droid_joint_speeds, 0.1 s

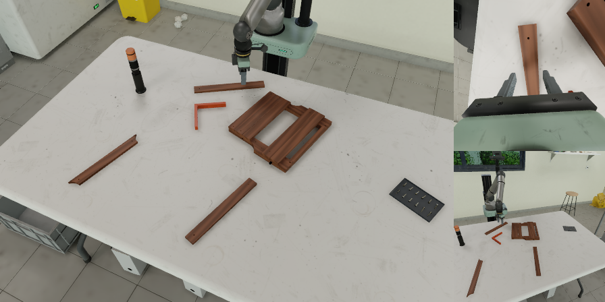R joints -46 31 -49 119 34 45 36, 472 45 810, 0 0 -100, 87 50 0, 56. Torso joints 402. Base. Camera 1635 544 1849, -57 -29 -77, -42 91 -3

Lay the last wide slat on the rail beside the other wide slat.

[0.09, 0.09, 0.10, 0.00, 0.09, -0.08, -0.07, 0.49, -0.001, 0.000, 0.000, 0.00]
